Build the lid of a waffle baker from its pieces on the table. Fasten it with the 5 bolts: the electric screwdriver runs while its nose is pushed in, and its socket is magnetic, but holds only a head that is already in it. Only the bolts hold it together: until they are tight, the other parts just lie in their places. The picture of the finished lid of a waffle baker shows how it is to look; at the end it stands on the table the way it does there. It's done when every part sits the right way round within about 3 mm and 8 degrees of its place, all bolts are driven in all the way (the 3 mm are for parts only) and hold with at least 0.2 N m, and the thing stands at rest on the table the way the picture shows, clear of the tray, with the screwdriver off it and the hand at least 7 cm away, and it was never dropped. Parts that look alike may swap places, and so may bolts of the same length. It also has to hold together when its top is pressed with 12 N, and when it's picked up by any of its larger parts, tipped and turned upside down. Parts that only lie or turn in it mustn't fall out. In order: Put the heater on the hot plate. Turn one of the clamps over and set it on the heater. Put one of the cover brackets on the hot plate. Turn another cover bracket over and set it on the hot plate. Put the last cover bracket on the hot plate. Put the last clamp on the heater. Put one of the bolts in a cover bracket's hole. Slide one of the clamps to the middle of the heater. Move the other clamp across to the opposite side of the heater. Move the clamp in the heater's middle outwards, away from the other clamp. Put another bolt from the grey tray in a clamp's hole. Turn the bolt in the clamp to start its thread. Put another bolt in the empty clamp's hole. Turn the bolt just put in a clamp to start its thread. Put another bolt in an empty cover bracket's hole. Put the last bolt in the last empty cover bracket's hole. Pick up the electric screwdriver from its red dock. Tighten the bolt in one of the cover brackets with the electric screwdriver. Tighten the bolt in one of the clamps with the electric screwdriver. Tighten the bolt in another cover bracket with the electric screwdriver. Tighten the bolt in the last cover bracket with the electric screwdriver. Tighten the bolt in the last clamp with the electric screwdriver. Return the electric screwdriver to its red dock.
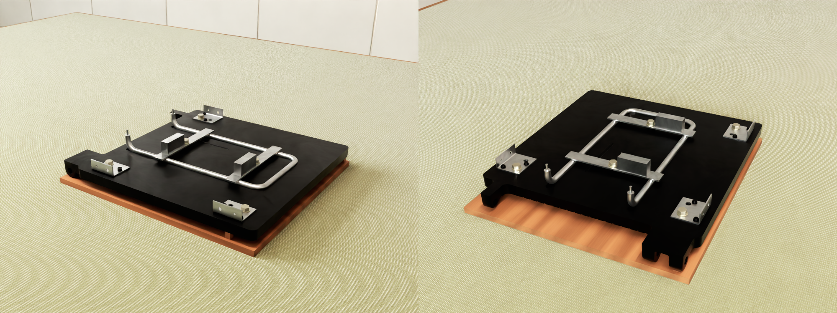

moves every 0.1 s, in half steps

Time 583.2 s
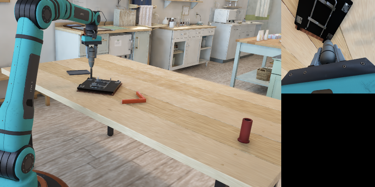C519 R435599678500600500416500445037

hold
hold
hold
hold
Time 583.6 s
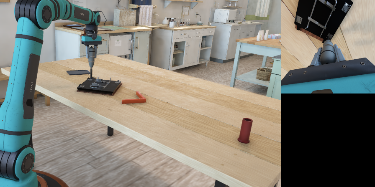C519 R435599678500600500416500445037

hold
hold
hold
hold
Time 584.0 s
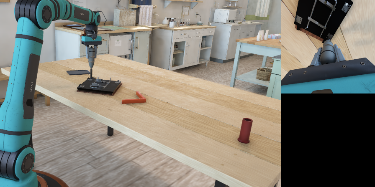C519 R435599678500600500416500445037

hold
hold
hold
hold
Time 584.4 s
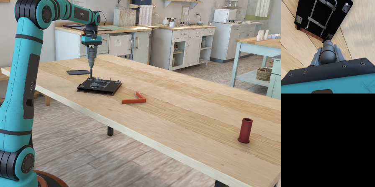C519 R435600678500600500417500444037

hold
hold
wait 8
R501500498
R501490496
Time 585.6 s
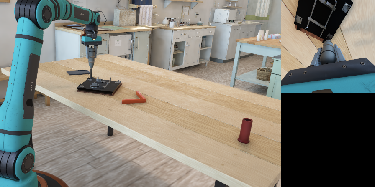C519 R435600678500600500416500445037

R501482498
R501476496
R501466496
R499456489
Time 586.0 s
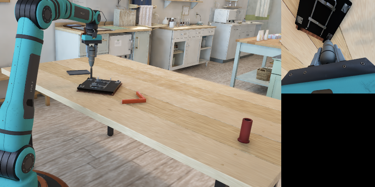C519 R435597678500600500416500445037

R497456466
R495466438
R489474407
R482482389
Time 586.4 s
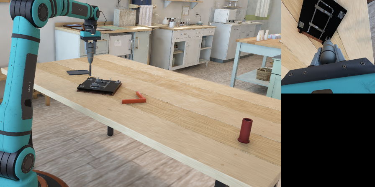C519 R434591669500600500416500445037

R482490389
R485496398
R489502416
R490506431
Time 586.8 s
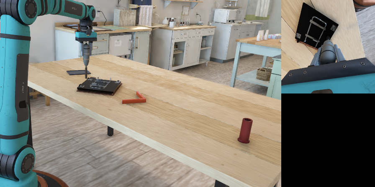C519 R431591651500600501416501445037

R493510452
R496512472
R497510487
hold
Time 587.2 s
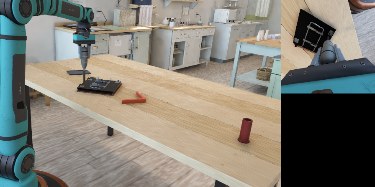C519 R430594645500600500416500445037

hold
hold
R501494498
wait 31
R500496492
R497498481
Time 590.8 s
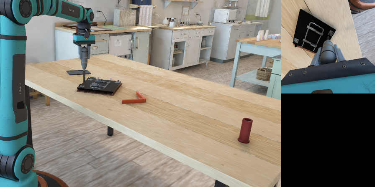C519 R430594645500600500416500445037

R497498468
R494496461
R494496461
R496502470
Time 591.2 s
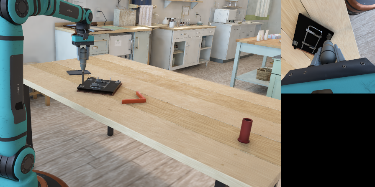C519 R429594640500600500416500445037

R497508481
R499508489
R500506494
R501504496
